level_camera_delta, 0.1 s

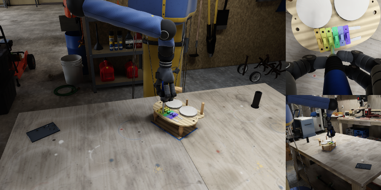R 105 609 1021, -1 100 -6, 44 -5 -90, 11, tips 0 -19 157, 15 15 159, -15 14 159. Base. Camera 793, 0 50 87, 100 0 0

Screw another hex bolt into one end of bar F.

R499503500499500501489t500515491i500486492m500490496 B500500500
